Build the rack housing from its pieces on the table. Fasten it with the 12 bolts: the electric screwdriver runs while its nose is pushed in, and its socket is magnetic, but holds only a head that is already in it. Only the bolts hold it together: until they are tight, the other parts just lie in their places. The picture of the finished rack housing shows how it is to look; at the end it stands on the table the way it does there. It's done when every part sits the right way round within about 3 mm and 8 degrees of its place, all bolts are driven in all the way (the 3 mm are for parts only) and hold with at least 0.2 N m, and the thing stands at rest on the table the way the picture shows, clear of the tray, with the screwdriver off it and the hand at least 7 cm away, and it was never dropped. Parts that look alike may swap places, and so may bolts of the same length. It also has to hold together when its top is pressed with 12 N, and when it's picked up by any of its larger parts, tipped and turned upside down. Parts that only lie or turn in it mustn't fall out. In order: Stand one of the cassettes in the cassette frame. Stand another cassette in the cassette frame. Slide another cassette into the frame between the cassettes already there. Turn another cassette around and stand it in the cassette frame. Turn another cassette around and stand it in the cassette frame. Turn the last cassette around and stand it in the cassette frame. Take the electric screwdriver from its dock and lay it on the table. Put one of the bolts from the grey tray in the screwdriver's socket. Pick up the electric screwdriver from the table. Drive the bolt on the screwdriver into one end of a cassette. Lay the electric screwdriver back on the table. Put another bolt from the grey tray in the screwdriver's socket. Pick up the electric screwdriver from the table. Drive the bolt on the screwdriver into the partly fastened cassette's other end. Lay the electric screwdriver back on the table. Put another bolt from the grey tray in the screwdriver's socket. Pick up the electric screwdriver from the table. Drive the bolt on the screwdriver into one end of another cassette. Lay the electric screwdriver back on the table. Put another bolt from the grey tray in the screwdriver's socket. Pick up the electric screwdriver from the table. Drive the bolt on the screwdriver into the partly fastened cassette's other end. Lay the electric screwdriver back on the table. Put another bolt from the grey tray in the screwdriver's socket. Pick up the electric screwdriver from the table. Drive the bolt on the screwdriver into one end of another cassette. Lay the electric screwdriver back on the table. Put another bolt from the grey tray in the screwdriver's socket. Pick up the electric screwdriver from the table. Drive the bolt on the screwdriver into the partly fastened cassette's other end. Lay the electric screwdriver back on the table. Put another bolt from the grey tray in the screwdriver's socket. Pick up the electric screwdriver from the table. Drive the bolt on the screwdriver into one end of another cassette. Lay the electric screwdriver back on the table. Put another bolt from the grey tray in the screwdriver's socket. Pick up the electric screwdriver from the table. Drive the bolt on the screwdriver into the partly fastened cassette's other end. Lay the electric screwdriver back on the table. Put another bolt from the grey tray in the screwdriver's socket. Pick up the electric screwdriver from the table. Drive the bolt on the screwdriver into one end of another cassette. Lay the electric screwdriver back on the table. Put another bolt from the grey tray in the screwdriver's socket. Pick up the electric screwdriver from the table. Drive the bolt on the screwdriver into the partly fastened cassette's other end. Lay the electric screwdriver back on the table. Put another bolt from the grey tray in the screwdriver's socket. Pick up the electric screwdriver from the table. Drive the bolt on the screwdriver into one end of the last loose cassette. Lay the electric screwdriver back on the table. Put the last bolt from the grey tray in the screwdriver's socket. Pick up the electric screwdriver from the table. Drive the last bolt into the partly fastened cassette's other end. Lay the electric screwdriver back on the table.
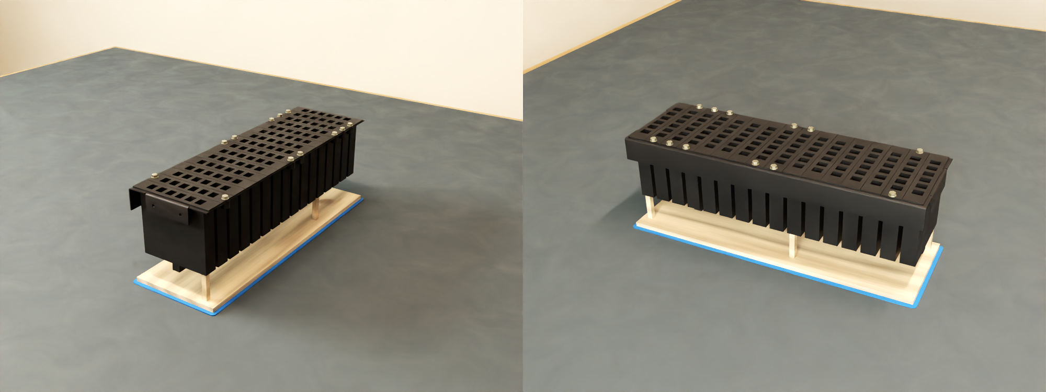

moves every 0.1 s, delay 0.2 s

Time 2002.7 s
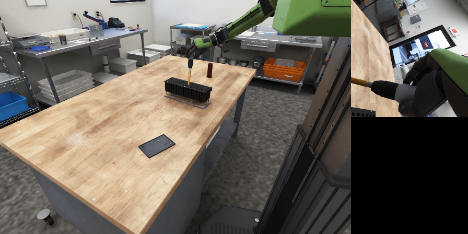C533 R522579536444576532421462453028t515524624i524567625m506566625r490543555e602510487

hold
hold
R499499499 B500500503
R495498496500499500500t503522494 B500500512
R487496490500498500500 B500500526
